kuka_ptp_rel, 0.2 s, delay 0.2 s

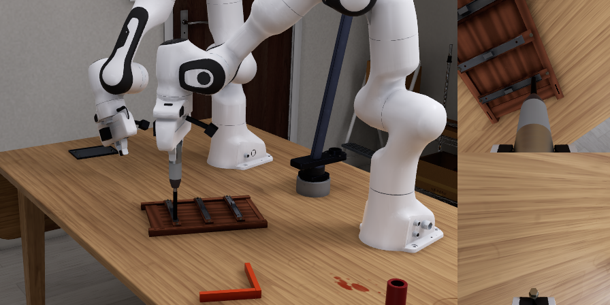R joints -12 6 0 154 43 36 -51, 424 -399 88, -5 43 -90, 1 90 43, 2. L joints 2 11 38 127 -10 45 2, 479 13 206, -1 0 -100, 71 70 0, 32. Camera 1359 1529 774, -54 -78 -31, -83 56 2

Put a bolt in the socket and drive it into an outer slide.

R: PTP_REL {A1 2.16, A2 1.29, A3 2.10, A4 -1.46, A5 5.77, A6 1.39, A7 10.97}
R: GRIP(0.0)
L: PTP_REL {A1 -0.10, A2 -0.17, A3 0.02, A4 0.07, A5 0.15, A6 0.06, A7 -0.18}
L: GRIP(0.0)
